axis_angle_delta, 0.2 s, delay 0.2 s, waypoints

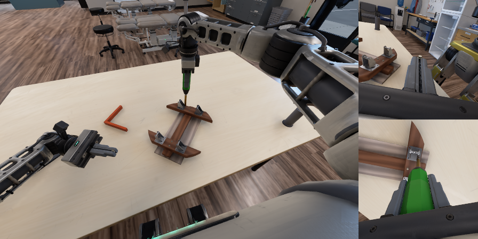R 583 -179 191, 0 0 -100, 97 -25 0, 33. L 343 138 144, -40 -92 0, -92 40 0, 2. Base. Head -15 50. Camera 114 -20 520, 62 -17 -77, -26 -97 0

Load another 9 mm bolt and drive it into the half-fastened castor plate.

right position: -0.1 -0.1 0.1; rotation: 0.26 -0.23 0.94 1.6; gripper: 2.3
left position: 0.1 0.0 0.0; rotation: 0.83 -0.42 -0.36 0.6; gripper: 0.1
base: 0.0 0.0 0.0
